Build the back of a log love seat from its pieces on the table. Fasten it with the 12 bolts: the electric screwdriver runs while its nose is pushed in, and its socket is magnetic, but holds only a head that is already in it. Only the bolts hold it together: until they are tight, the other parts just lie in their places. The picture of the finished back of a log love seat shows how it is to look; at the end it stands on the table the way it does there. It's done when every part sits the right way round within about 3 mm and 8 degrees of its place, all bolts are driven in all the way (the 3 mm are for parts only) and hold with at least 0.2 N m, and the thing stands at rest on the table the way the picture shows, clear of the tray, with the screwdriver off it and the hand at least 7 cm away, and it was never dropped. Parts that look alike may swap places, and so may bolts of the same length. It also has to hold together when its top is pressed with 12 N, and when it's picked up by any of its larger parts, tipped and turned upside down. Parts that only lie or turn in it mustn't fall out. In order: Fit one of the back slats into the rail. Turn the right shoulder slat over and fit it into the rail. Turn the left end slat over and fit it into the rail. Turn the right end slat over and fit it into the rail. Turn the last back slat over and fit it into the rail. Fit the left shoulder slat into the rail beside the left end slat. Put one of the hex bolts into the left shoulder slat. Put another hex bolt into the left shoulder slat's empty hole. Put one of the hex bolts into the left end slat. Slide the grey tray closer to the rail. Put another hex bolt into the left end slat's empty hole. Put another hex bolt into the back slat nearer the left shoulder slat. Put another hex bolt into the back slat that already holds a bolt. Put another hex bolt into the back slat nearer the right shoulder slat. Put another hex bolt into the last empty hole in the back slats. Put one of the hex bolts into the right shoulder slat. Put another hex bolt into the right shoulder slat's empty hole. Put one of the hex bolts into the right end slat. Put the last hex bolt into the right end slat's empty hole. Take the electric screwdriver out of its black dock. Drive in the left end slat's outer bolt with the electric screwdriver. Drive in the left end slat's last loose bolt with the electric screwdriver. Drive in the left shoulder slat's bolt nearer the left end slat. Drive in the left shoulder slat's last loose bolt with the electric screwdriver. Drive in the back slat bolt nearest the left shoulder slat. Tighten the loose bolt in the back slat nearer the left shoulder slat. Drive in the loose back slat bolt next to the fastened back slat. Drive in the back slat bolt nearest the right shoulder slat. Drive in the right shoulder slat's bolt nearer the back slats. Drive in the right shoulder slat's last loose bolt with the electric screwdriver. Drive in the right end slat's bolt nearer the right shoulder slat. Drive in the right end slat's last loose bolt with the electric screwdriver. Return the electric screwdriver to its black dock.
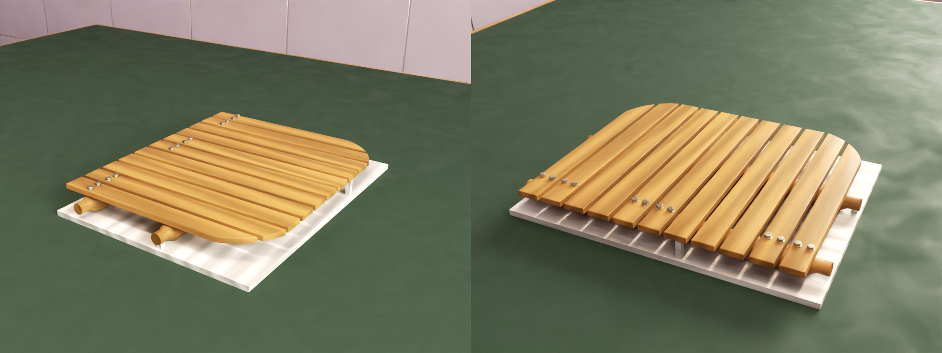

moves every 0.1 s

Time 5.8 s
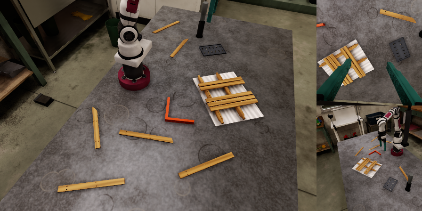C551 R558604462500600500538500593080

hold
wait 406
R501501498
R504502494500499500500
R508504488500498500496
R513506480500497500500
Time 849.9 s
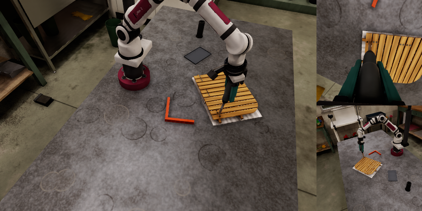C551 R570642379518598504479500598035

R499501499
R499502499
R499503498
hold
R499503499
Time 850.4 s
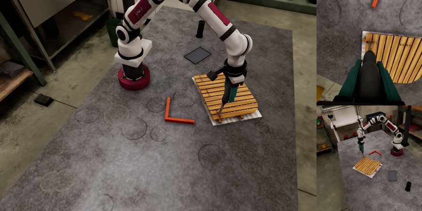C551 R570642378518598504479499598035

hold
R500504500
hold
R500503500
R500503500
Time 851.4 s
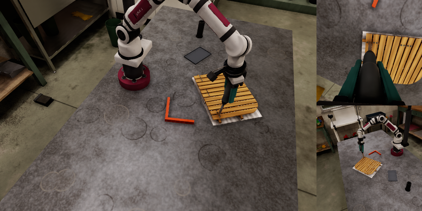C551 R570643378518598504479500598035

R500504500
hold
hold
hold
hold
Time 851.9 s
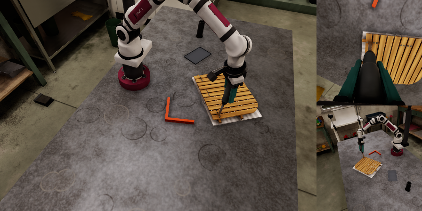C551 R570643378518598504479500598035

hold
hold
R500504500
hold
R500504500
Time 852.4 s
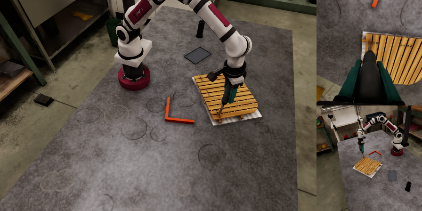C551 R570644378518598504479500598035

hold
hold
hold
R500504499
hold
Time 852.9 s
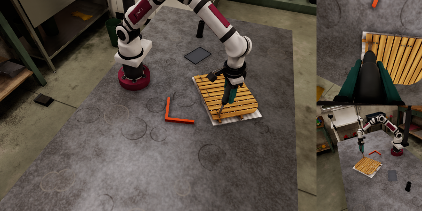C551 R570644378518598504479500598035

R500504500
hold
R499504500
hold
R500504500
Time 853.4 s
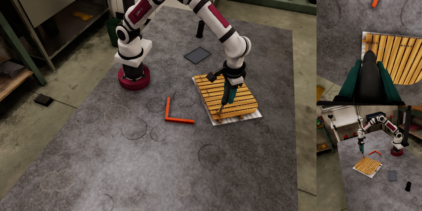C551 R570644378518598504479500598035

hold
R500505500
hold
hold
hold
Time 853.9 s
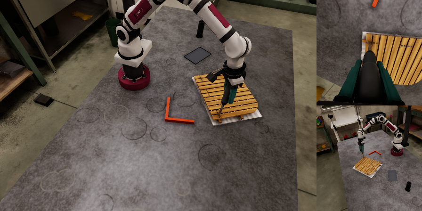C551 R570644378518598504479500598035

hold
R500505499
hold
R500505500
hold
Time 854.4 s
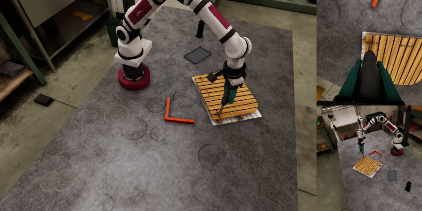C551 R570645378518598504480500598035

hold
hold
hold
hold
hold
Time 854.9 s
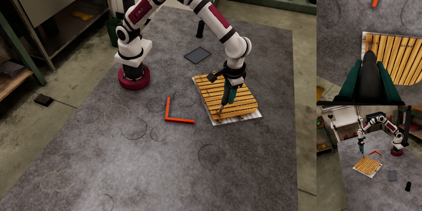C551 R570645378518598504479500598034

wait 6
R499504500
R498501499500500500500
R496500498501500499500
R494499497501500497500
R493499496501500497500
